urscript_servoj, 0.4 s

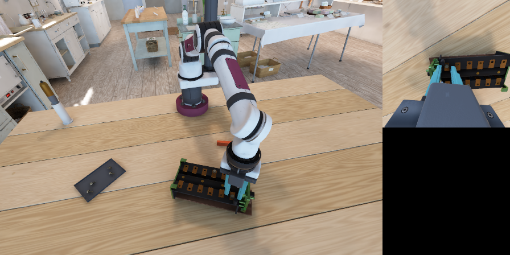R joints -2 61 51 -23 80 13, 547 17 89, 0 0 -100, -56 -83 0, 23. Camera 762 -117 539, -74 10 -66, 17 98 -4
servoj([-0.0343, 1.0626, 0.8943, -0.4061, 1.4014, 0.2294])
rq_move(181)

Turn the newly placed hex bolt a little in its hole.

servoj([-0.0232, 1.0565, 0.9063, -0.3987, 1.3892, -0.6327])
rq_move(200)
